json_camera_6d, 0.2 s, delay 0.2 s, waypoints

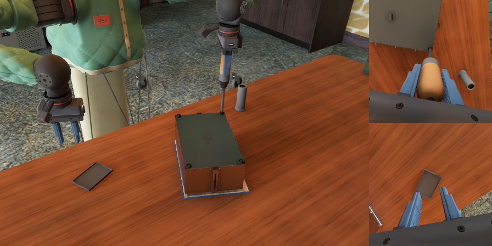R -328 44 961, 0 82 58, -99 6 -8, 34. L 136 -183 1137, -1 82 57, -7 -57 82, 35. Camera 791, 0 -82 -57
{"right": {"position": [-0.328, 0.044, 0.961], "rotation": [0.104, 0.575, -0.812, -0.995, 0.063, -0.084], "gripper": 0.034}, "left": {"position": [0.136, -0.183, 1.137], "rotation": [-0.997, 0.029, -0.067, -0.072, -0.567, 0.820], "gripper": 0.035}}

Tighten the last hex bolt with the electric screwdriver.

{"right": {"position": [-0.328, 0.043, 0.961], "rotation": [0.100, 0.568, -0.817, -0.995, 0.060, -0.080], "gripper": 0.034}, "left": {"position": [0.132, -0.181, 1.138], "rotation": [-0.998, 0.029, -0.063, -0.068, -0.564, 0.823], "gripper": 0.025}}
